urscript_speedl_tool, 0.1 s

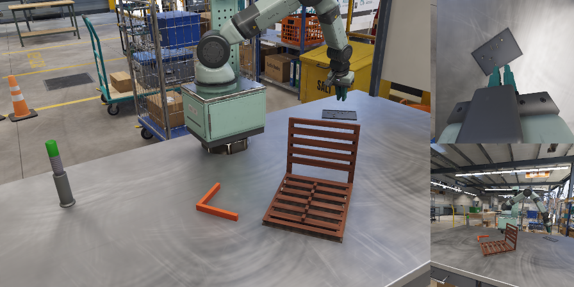R 510 550 1500, 21 94 28, 79 1 -62, 11. Camera 656, -3 44 90, 100 6 0

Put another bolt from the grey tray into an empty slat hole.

speedl(in_tool([0.012, -0.106, 0.130, 0.08, 0.27, -0.24]), a=5)
rq_move(225)
